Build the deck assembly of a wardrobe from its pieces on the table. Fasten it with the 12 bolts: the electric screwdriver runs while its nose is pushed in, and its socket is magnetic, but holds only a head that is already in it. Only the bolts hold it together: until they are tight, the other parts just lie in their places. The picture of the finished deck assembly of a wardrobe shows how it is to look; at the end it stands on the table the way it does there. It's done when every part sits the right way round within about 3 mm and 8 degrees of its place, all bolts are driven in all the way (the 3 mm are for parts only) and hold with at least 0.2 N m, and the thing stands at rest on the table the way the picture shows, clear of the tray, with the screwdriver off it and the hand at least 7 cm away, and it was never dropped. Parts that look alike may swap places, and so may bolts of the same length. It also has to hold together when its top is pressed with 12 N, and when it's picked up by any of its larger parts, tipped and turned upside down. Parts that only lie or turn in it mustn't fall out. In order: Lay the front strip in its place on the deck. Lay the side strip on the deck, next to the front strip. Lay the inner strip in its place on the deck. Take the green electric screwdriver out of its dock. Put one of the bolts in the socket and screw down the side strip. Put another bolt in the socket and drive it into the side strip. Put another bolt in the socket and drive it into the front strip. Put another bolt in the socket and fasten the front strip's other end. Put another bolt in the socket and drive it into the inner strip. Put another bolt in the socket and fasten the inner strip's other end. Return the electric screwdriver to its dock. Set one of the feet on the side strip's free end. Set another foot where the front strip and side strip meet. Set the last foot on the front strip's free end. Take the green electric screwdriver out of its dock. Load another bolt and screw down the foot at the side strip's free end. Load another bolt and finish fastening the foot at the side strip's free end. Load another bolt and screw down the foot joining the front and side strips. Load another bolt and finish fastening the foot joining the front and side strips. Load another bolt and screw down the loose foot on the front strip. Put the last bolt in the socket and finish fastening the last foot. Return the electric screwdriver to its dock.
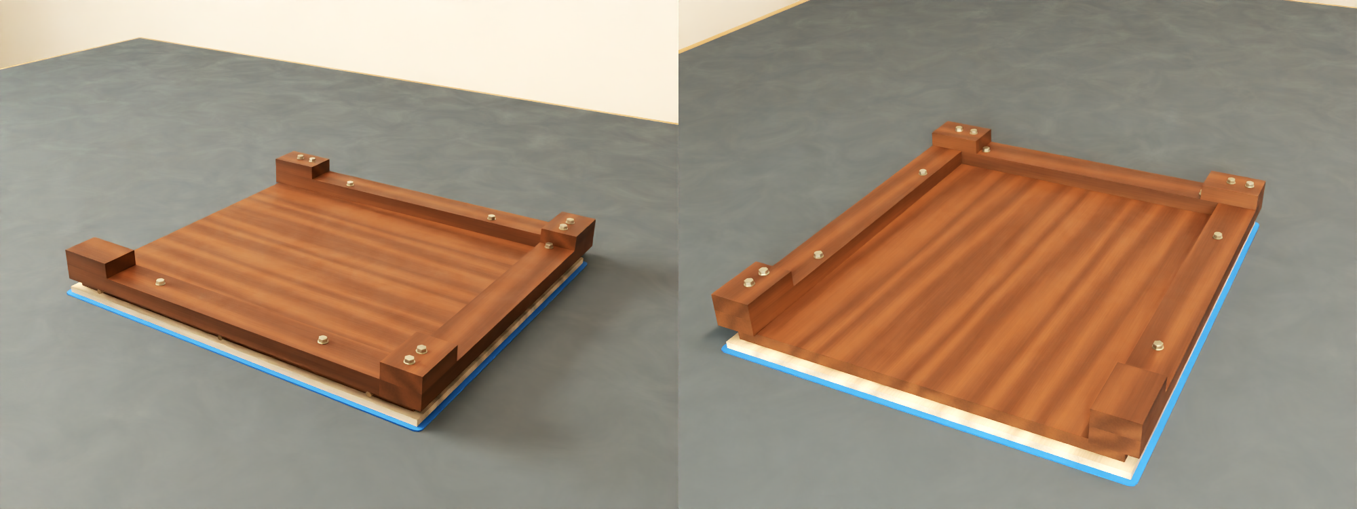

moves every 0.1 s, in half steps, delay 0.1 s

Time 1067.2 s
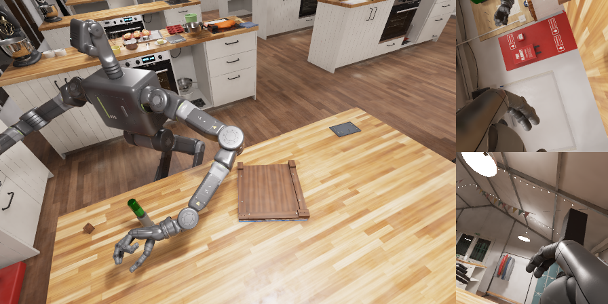C543 R271646378581540457521412457048t515515624i524578625m506579625r490540565l478539559e246646479 L409673313454524415588523459033t515477625i524429625m507430625r490460566l479461560e493635403

L467492529483538488500
L468492527483538488500
L468492527483536488500
L469492525483536488500
L468490527483538488500
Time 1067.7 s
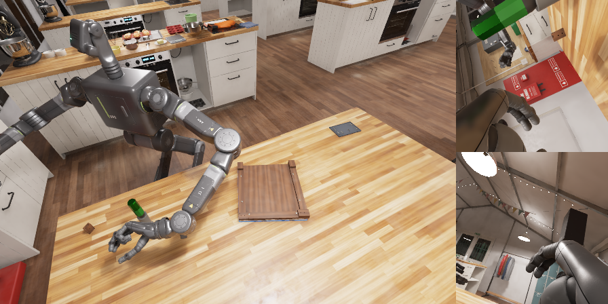C543 R271646378581540457521412457048t515515624i524578625m506579625r490540565l478539559e246646479 L401671320432520430573507431033t515477625i524429625m507430625r490460566l479461560e490635398

L468490527483538488500
L467490529483538488500
L468490527483536488500
L468490527484536486500
L468492523483536485500
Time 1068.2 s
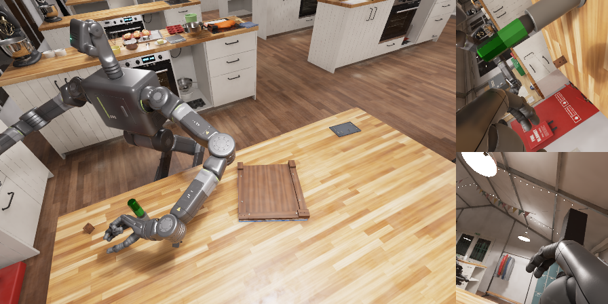C543 R271646378581540457521412457048t515515624i524578625m506579625r490540565l478539559e246646479 L393670327415519451548490413033t515477625i524429625m507430625r490460566l479461560e484635392

L467496518482534483500
L468504516482532481500
L471508515481530478500
L473508516481532478500
L471508515480532477500e462482467
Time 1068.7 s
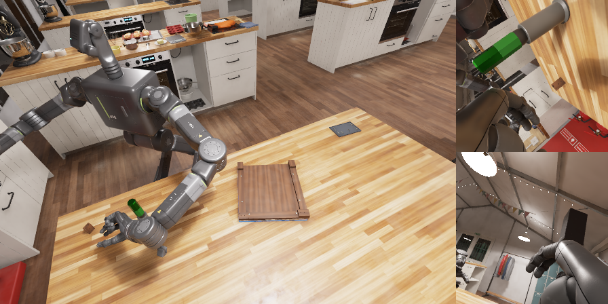C543 R271646378581540457521412457048t515515624i524578625m506579625r490540565l478539559e246646479 L385670332408527472520470407033t515477625i524429625m507430625r490460566l479461560e477635385

L472506513480530477500
L472506513480530477500
L474506514481530478500
L471506515481532478500
L471504515481530478500
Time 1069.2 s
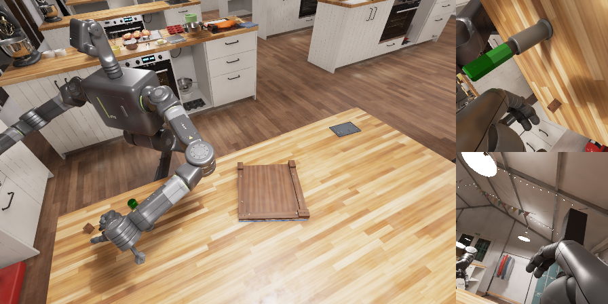C543 R270646378581540457521412457048t515515624i524578625m506579625r490540565l478539559e247646479 L378673336409540491489455412033t515477625i524429625m507430625r490460566l479461560e468631378

L471504515480530477500
L472504513480530477500
L472506513480530477500
L471506515481530478500
L471506515481530478500
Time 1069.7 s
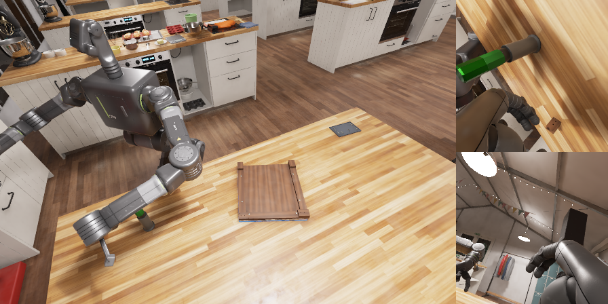C543 R270646378581540457521412457048t515515624i524578625m506579625r490540565l478539559e247646479 L371675340417556505459446427033t515477625i524429625m507430625r490460566l479461560e457627372

L469504514480532477500
L471504515480532477500
L470506517480530477500
L470508517481530478500
L468506516481530478500
